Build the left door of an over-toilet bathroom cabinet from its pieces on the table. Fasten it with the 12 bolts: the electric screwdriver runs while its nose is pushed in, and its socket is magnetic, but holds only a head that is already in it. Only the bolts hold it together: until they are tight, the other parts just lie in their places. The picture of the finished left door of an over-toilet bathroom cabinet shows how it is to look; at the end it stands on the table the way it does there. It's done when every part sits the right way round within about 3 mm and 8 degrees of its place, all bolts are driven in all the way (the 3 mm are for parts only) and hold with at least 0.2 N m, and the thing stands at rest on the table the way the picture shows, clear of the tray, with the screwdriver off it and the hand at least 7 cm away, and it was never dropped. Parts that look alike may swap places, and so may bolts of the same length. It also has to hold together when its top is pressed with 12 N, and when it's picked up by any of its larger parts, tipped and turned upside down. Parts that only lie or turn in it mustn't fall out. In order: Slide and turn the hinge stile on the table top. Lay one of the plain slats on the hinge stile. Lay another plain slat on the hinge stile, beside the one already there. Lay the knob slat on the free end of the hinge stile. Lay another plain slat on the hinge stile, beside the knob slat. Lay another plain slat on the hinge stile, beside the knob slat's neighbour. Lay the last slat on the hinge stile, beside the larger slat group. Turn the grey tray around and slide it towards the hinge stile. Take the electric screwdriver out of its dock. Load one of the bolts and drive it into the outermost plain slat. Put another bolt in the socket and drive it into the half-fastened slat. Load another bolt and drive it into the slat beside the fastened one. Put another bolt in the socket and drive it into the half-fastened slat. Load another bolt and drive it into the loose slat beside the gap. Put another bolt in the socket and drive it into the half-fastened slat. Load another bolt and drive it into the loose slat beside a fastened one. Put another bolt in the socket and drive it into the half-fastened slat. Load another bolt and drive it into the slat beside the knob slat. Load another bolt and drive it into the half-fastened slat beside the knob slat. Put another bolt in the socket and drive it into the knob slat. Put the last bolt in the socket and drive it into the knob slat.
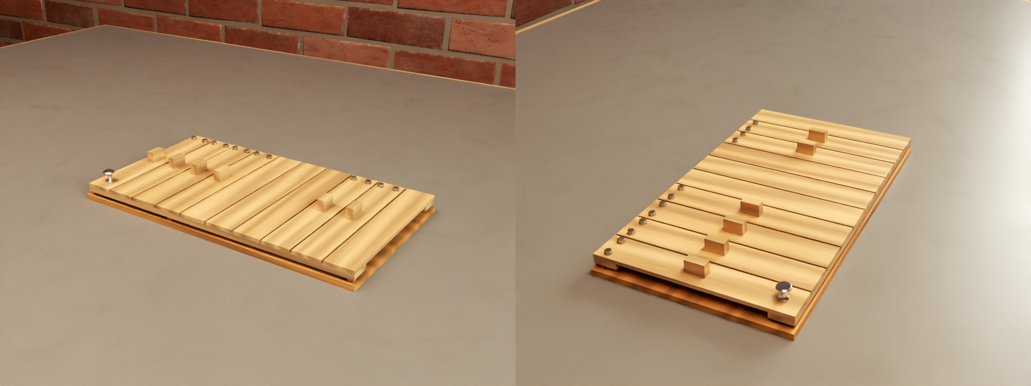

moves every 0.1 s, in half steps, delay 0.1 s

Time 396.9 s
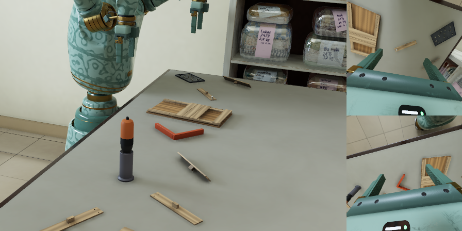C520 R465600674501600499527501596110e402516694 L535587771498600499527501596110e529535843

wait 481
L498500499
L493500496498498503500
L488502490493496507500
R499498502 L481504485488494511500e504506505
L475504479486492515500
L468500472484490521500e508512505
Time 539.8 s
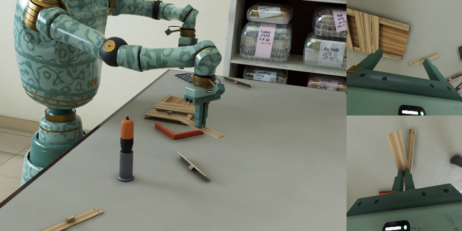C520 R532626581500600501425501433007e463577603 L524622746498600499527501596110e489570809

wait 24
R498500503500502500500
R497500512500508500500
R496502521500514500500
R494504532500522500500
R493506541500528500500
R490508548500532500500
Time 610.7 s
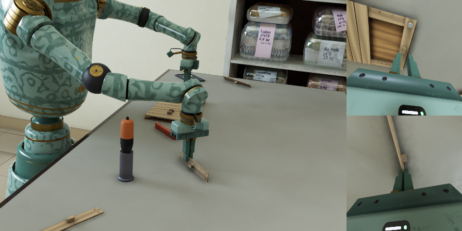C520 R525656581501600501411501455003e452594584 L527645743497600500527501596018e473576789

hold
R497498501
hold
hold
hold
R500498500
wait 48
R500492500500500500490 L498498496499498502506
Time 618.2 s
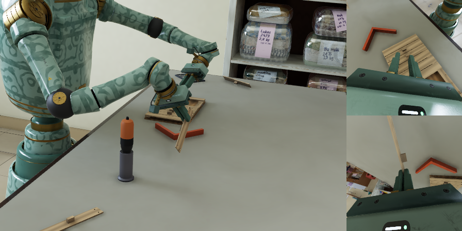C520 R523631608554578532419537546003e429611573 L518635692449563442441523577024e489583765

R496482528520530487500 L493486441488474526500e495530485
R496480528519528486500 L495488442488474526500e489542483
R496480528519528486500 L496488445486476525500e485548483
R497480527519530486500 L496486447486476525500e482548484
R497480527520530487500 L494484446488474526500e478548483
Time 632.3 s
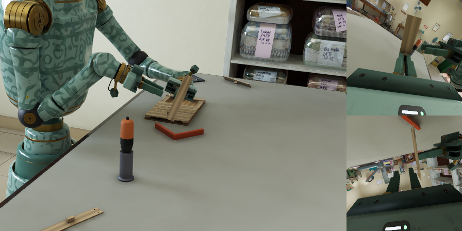C520 R498615617591540505497494600020e390635602 L517622634494501400405468505007e473617745

R443520415507480514500 L497502541508516484500
R442520417509482515500e431448386 L497502546510522480500
R444520418507482514500 L496504550511526476500
R443524415505482515500e427428407 L498506554512526474500
R443526412503482517500e435424420 L498506554512526474500
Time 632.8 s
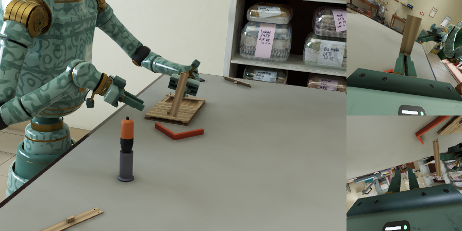C520 R485620597584550522483486598020e375625578 L516623645480510403403482518007e476612750

R448526408501482517500 L498508554515526474500
R453524407498482518500e465432444 L498508554515526474500
R456524407495482518500 L501508553512526474500
R459524406491480521500 L504508553512526474500
R461526403489480521500e505448456 L502510552514526475500
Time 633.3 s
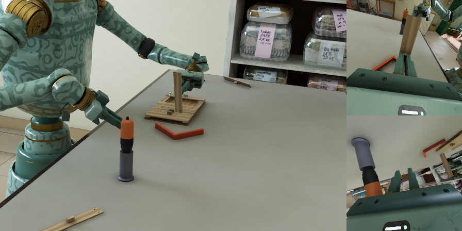C520 R470627570568564536468482593020e362602558 L516626661461529412409504541007e482603755

R463528399486482522500 L501514553515526474500
R466528399483482522500 L498514554513526473500
R467528397480482523500 L498510554514526475500
R471530395476482525500 L500510555514526475500
R477528396475482524500e546456466 L503510554514526475500
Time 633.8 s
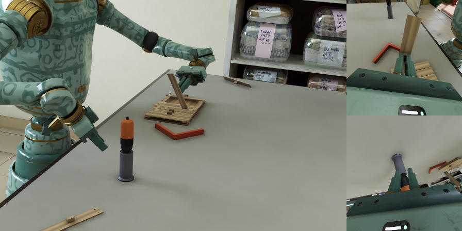C520 R461634546550579536456487589020e366592549 L516629674453547426422517560007e485598758

R483526398473482523500 L503512554514526475500
R485526402473482523500 L501512553512526474500
R480526403472482525500 L502510556512526474500
R476526405470482524500 L504510555514526475500
R479526408471484522500 L503510554514526475500
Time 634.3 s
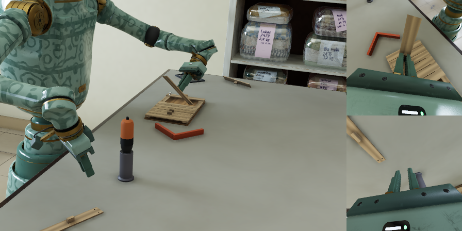C520 R455642517523595522442496581020e382584542 L517633690451568446446526581007e486592764

R483526413474484521500 L502510552512526474500
R488520420475484520500 L506508554512524474500
R490514431477486516500 L507508555514524475500e492496519
R493510445481490514500 L508508558514526475500
R495506461486494510500 L505512558514526475500
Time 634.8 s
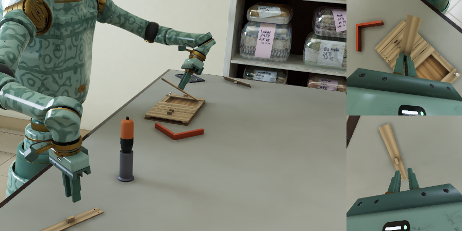C520 R451647496505600504431500573020e396587543 L519636705459584465473525593007e484590769

R499502480491496506500 L505512558512524474500
L504512555512524474500
L506512554513526473500
L507514555515526474500
L507514555514524475500
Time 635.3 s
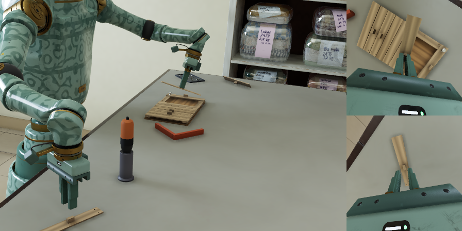C520 R450647492501600499429501571020e399587543 L521640721475596484501517599007e479589777

R499500502 L508512553514524475500
L509512551512524474500
L508518546510522478500e469510525
L504536534508516484500
L501550520507510490500
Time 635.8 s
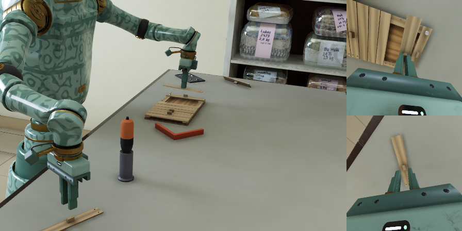C520 R450647492501600499429501571020e398588543 L523644733493600496523505597007e473589784

L502548508
L501534503
L499516502
hold
hold
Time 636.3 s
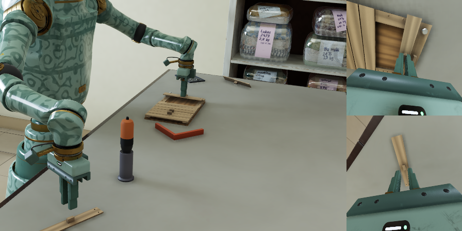C520 R450647492501600499429501571020e398588543 L524654736497600499528501596007e470594783

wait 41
L500500500
L502502497
L506506494499502497500
L506510494
L504510498
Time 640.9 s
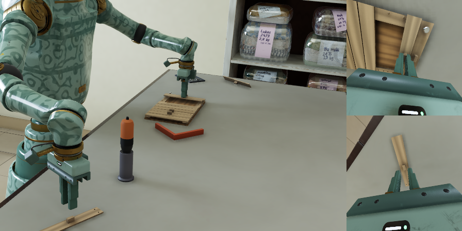C520 R450647492501600499429501571020e398588543 L525655735499600499528501596007e470595783

L503510499
L500508500
L500508500
L500512500
L500512500500498500500
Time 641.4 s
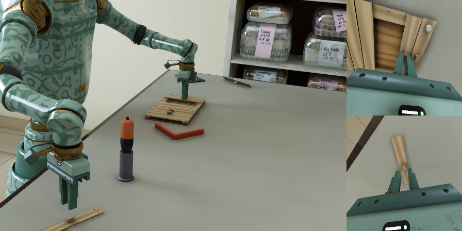C520 R450647492501600499429501571020e398588543 L525656735499600499528501596007e470595782

L500512500500496500500
hold
L500512500498500499500
L501512498498502499500
L501512498500504500500
L498512499500502500500
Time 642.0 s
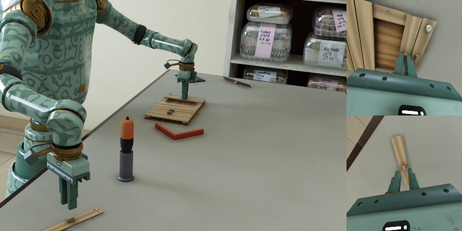C520 R450647492501600499429501571020e398588543 L525656735499600500529501596007e470596782

hold
L498510499497498501500
L500508500
L501508498
L501508498500500500500
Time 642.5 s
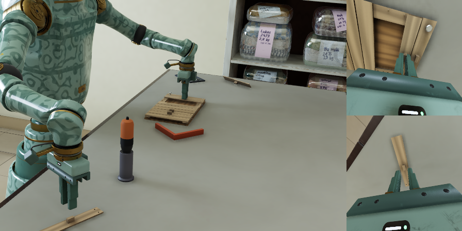C520 R450647492501600499429501571020e398588543 L525656735499600499528501596007e470595782

hold
hold
hold
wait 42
L497506501
L497502501
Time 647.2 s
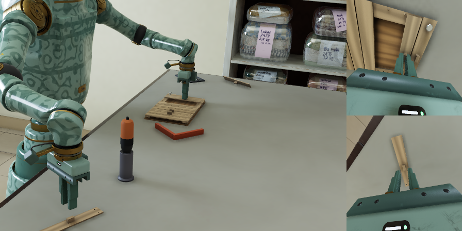C520 R450647492501600499429501571020e398588543 L526656735499600499528501596007e470596782

L497498501
L497496501
hold
hold
hold
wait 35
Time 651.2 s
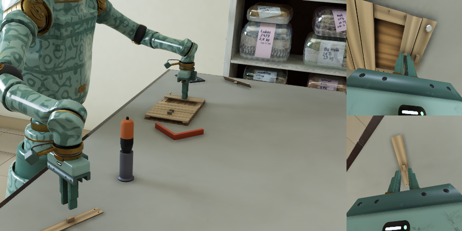C520 R450647492501600499429501571020e398588543 L525656735499600499528501596007e470595782

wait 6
L499500502500498500500
L498502503
L496504502
L496504502
L499506502
L499506502
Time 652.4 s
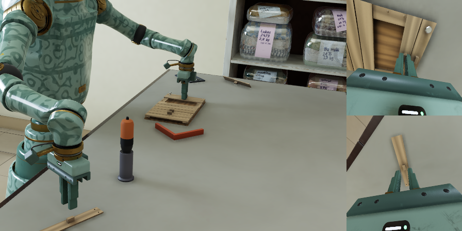C520 R450647492501600499429501571020e398588543 L525657735499600499528501596007e470595782

L499506502500498500500
L499506502500496500500
L501506503500498500500
L502506501500500500500
L500506500500502500500
L500506500500504500500
L497506501
L499506502500500500500
